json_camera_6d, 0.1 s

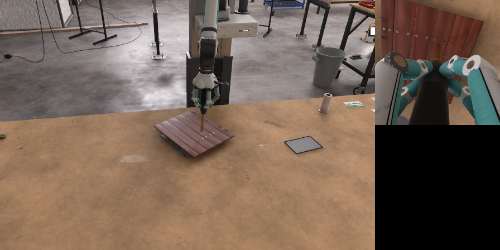R 70 -89 1292, -4 87 49, -100 -5 0, 26, tips 0 -24 145, 18 -7 144, 11 15 144, -14 16 145, -23 -8 145. Base. Camera 864, 0 -83 -56
{"arm": {"position": [0.070, -0.089, 1.292], "rotation": [-0.024, 0.493, -0.870, -0.999, -0.050, 0.000], "gripper": 0.026, "thumb": [0.000, -0.024, 0.145], "index": [0.018, -0.007, 0.144], "middle": [0.011, 0.015, 0.144], "ring": [-0.014, 0.016, 0.145], "little": [-0.023, -0.008, 0.145]}, "base": [0.000, 0.000, 0.000]}

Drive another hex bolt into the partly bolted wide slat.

{"arm": {"position": [0.062, -0.087, 1.284], "rotation": [-0.383, 0.468, -0.796, -0.924, -0.205, 0.324], "gripper": 0.011, "thumb": [-0.002, 0.001, 0.130], "index": [-0.002, -0.009, 0.132], "middle": [0.005, 0.009, 0.140], "ring": [-0.004, -0.009, 0.129], "little": [0.014, -0.004, 0.116]}, "base": [0.000, 0.000, 0.000]}
